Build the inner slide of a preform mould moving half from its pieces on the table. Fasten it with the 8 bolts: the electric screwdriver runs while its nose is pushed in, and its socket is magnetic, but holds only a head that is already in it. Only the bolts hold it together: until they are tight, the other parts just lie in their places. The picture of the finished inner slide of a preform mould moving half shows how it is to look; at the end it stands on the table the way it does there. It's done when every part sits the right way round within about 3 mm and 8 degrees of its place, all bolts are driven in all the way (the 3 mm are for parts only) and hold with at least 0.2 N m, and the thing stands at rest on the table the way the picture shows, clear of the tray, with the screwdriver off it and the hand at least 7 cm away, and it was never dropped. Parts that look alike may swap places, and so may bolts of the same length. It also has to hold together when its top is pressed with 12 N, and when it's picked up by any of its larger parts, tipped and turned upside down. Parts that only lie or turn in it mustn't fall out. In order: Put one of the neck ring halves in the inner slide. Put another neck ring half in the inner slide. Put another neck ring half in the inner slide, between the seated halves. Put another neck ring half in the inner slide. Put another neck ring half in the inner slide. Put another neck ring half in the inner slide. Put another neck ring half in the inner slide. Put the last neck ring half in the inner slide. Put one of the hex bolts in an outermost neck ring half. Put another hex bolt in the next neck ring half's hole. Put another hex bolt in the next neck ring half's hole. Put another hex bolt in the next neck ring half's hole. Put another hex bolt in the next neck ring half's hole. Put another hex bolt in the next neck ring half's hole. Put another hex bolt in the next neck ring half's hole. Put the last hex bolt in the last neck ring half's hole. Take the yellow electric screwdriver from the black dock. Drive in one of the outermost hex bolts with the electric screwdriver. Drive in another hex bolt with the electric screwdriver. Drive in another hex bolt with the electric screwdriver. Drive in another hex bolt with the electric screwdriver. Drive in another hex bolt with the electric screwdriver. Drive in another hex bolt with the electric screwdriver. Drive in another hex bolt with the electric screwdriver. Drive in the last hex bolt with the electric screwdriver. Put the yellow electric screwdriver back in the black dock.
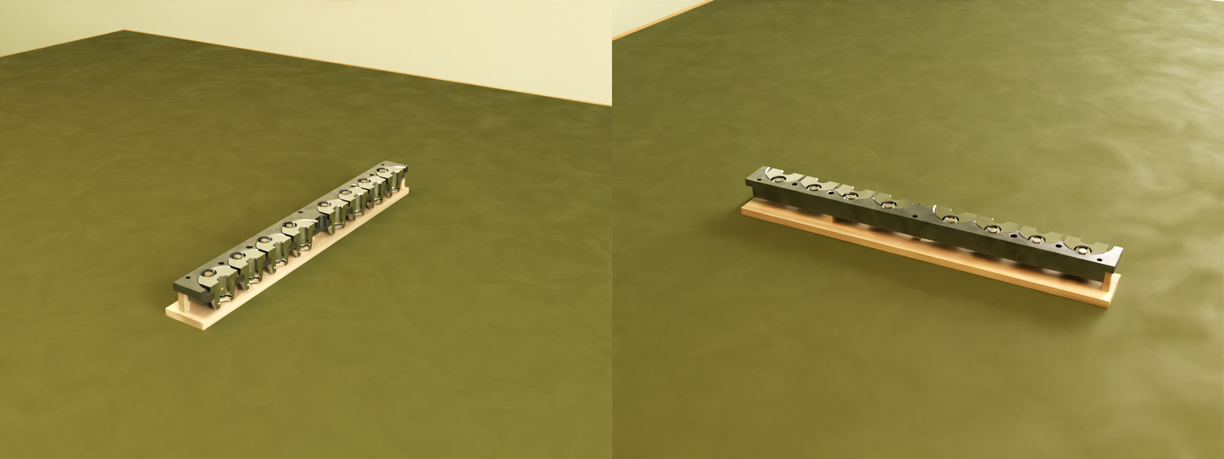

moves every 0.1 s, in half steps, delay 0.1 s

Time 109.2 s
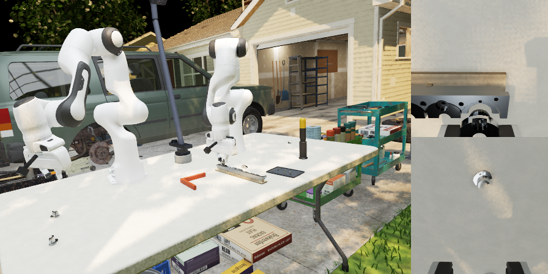C511 R357574504509598516410501544044e392447577 L518600604500600500439500579031e538455663

L499510498
L498506497
L498502497
L498502497
hold
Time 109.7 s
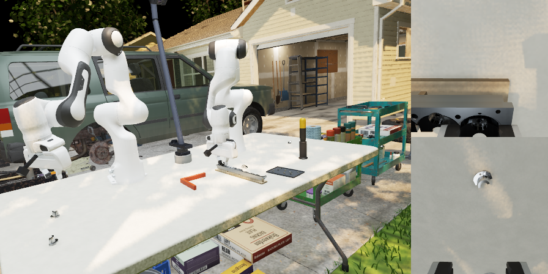C511 R357574504509598516410501544044e392447577 L517602604500600500439500579031e537457660

hold
hold
hold
hold
L500500500500500500515
L500500500500500500507
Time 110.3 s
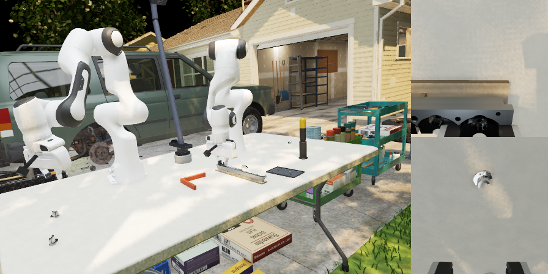C511 R357574504509598516410501544044e392447577 L517603604500600500439500579031e537457660

hold
hold
hold
hold
hold
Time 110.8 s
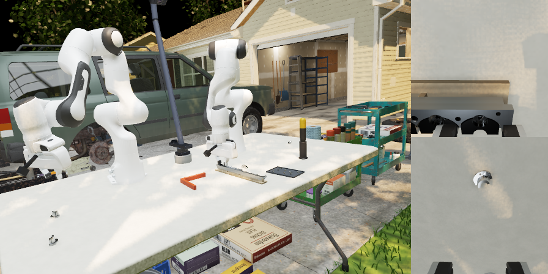C511 R357574504509598516410501544044e392447577 L517603604500600500439500579038e537457660

hold
hold
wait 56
R499504498500502500495 L500496500
R498512497500504503500 L500484500
R495520496499510506495 L500466497500500500504
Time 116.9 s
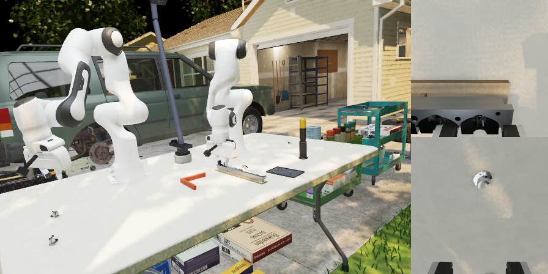C511 R357574504509598516410501544044e392447577 L517602604500600500439500579038e537457660

R493524493497524507495 L501444492497500502500
R491528491497536510500 L503430483493500507500
R491530491496546512500 L507426471489500515500
R491532491496552512495 L510432461485500520500
R493532493494552512500 L511444463484500523500
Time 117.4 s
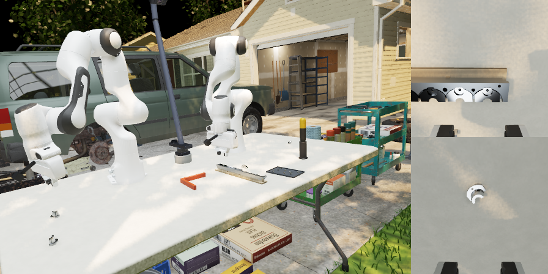C511 R356581502505599513425495565036e391448571 L518588600494600494439501579042e539450673

R494532495492552510495 L510456466484500523500
R495530493491552509500 L513460469483500521500
R497532495493552507496 L517460469482498523500
R498532497493552507500 L521458468480498527500
R500530500492550506500 L525456466477500531500
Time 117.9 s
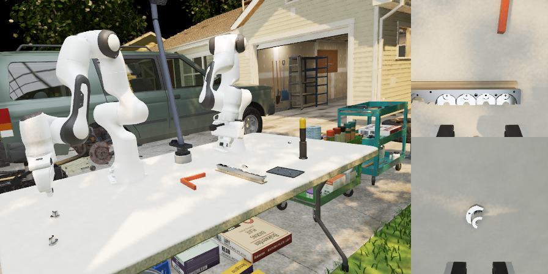C511 R354589500502600506465495594022e392451563 L521575591473594479439500579042e539448681

R502528499492544503500 L530456467474500536500
R503528500494534502500 L535458470470500541500
R502526499497522502500 L545464481467498543500
R500526500498514501500 L550470492465500544500
R500524500 L555482505466500546500
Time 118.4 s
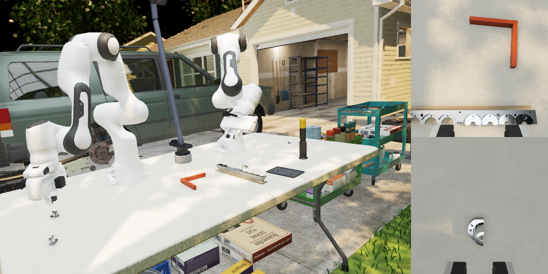C511 R354596500500600500501500600022e392454555 L529565584446573458439501579042e541447685

R501518502 L556492517467500547500
R503510500 L560500529467500547500
R500502500 L559504539466500546500
L558508545469500543500
L554508545474502540500
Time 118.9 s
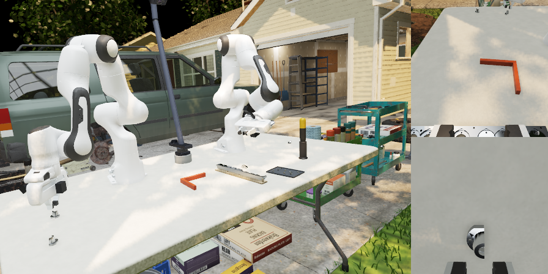C511 R354600500499600500504500600022e392456551 L544562588425530441438501579042e553449680

R500500500 L553504541479502532500
L546500531484502523500
L533496519492502513500
L520494508497502507500
L510494503
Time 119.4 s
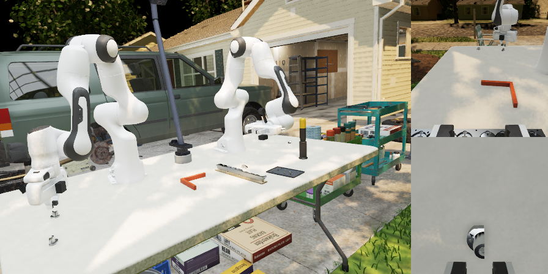C511 R354600500499600500504500600022e392456551 L556562596421502438438501579042e567454673

L502500503
hold
hold
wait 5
R500502500
R500508500
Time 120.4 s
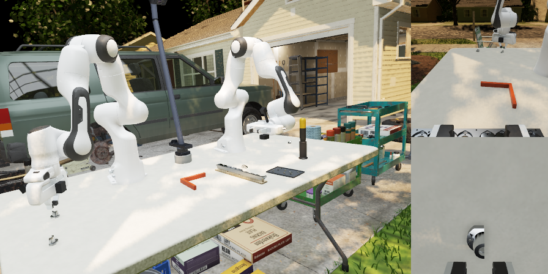C511 R354600500500600500504500600022e392456551 L558561597421500439439500579042e568454673

R502516499
R500524497500498500500
R500530497
R500526500500498500500
R500518500
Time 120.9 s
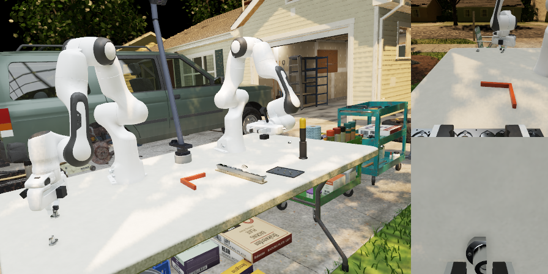C511 R354606500500600500503500600022e390459547 L558561597421500439439500579042e568454673

R500510500
R500508500
hold
hold
hold
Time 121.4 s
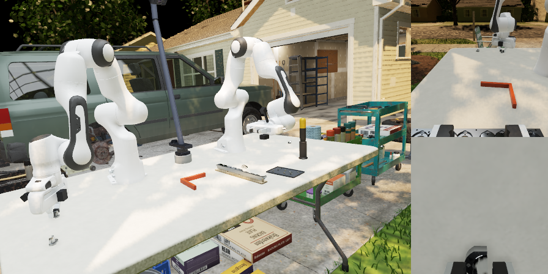C511 R354608499499600500502500600022e389461544 L558561597421500439439500579042e568454673

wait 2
R500500500500500500495
hold
R500500500500500500495
R500500500500500500495
hold
R500500500500500500495
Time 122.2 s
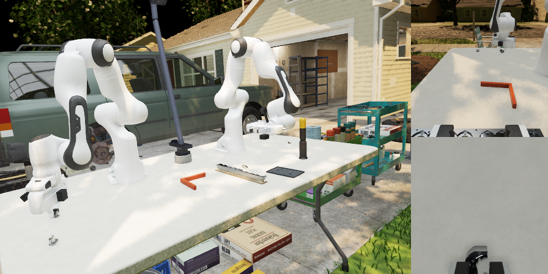C511 R354608499499600500502500600017e389461544 L558561597421500439439500579042e568454673

R500500500500500500495
R500500500500500500497
hold
R500500500500500500497
R500500500500500500497
R500500500500500500497
R500500500500500500497
R500500500500500500497
R500500500500500500497
R500500500500500500497
R500500500500500500497
R500500500500500500497
R500500500500500500497
R500500500500500500497
R500500500500500500497
R500500500500500500497
R500500500500500500497
R500500500500500500497
R500500500500500500497
R500500500500500500497
R500500500500500500497
R500500500500500500497
R500500500500500500497
R500500500500500500497
R500500500500500500497
R500500500500500500497
R500496500500500500497 L499500498
R500484500500500500497 L491500491
R503468500500498500497 L477500482
R513450498500496500497 L459500465
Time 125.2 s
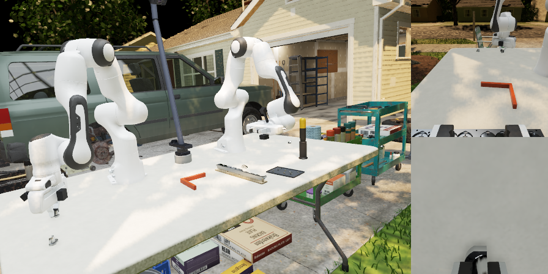C511 R354607500499600500502500600011e390461546 L557561596421500439439500579042e567454673

R529438497500490500497 L444500451
R558438496500476497497 L429498445
R582446499504464495497 L428498446
R599454501506458491504 L433498454
R603460504506454488500 L448498464
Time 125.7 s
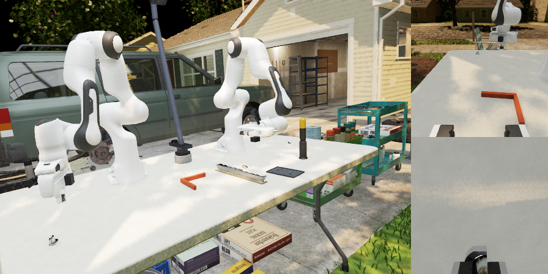C511 R366593499501600500486500599011e395451561 L542561584421500439439500579042e563455668

R605466507507454485500 L464500474
R606470511507456483500 L479500483
R608470515506458481500
R609472516506460481500
R610474521507462478500
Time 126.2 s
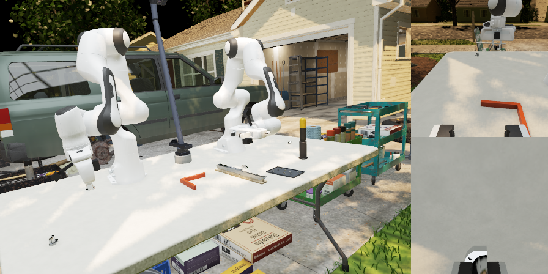C511 R393584501512599508448499586011e398447575 L533561578421500439439500579042e560456666

R609476523507464475500 L500500500
R609478526507466475500
R609480531506466474500
R609480533505466472500
R609478533505468472500
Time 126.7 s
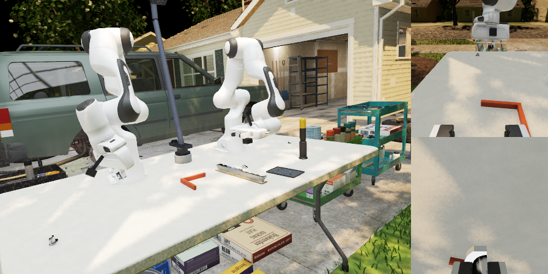C511 R421578508526595519424508564011e400446581 L533561578421500439439500579042e560456666

R607478537504468471500
R605478541503470469500
R603480545503470466500
R601482546504472463500
R602482548502472462500
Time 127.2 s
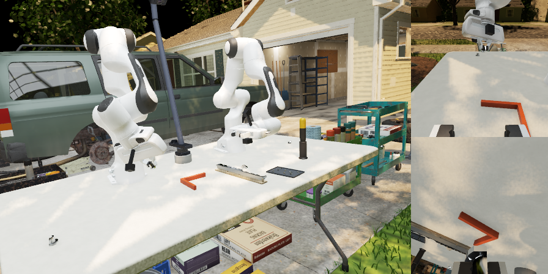C511 R449572518542585531413528540011e402445583 L533561578421500439439500579042e560456666

R601480549502474462500
R600480552501474460500
R600480555499476457500
R597482559499478454500
R594482561498478452500
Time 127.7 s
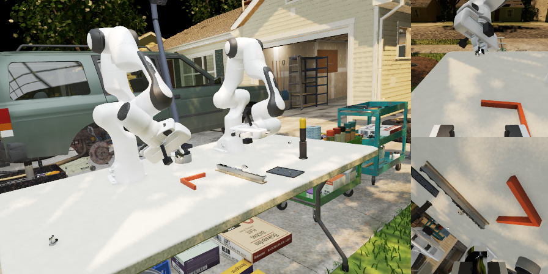C511 R475567532559567544420557519011e407446581 L533561578421501439439500579042e560456666

R594482564499480450500
R592484565498482448500
R588486566498486445500
R585484565499488442500
R583484566497490441500
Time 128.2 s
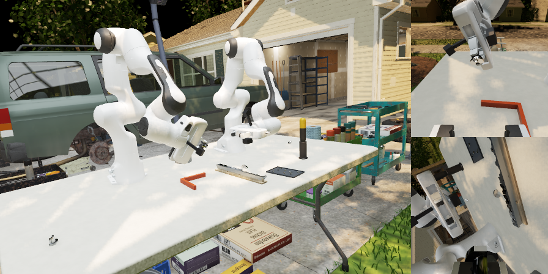C511 R499563549574538556451587505011e416448576 L533561578421501439439500579042e560456666

R582484567498494445500
R574486563498498452500
R567490558499500464500
R556496549500500476500
R546498538500500486500
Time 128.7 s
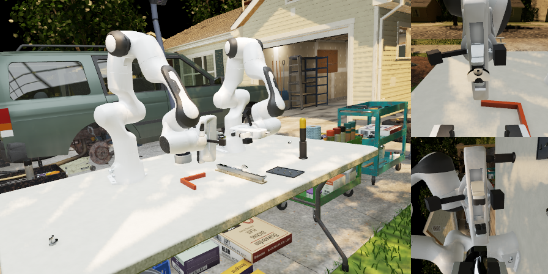C511 R519559566580505560493600500011e428453570 L533561578421501439439500579042e560456666

R533500526
R521500517
R511502509
hold
hold
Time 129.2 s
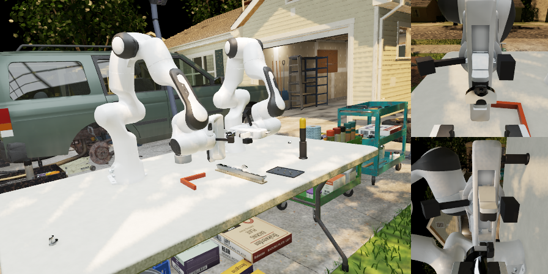C511 R526559573580500561500600500011e433455570 L533561578421500439439500579042e560456666

hold
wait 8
L495496496
L489492491
L480490485498500501500
L474492484
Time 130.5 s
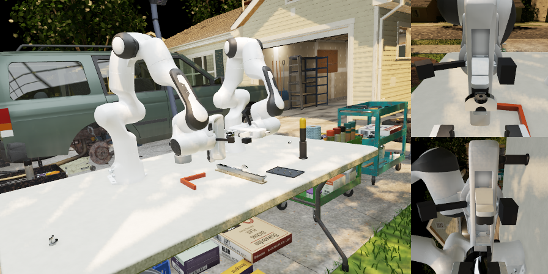C511 R526559573580500560500600500011e433455570 L532560577421500439439500579042e560455666

L475494486
L484498487
L494500492
L498500497
hold
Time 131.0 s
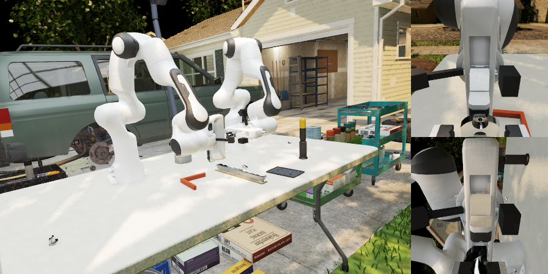C511 R526559573580500560500600500011e433455570 L528559574421500439439500579042e558456665

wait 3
L498500501
L497500502500500500495
hold
L498500501500500500495
L500500500500500500495
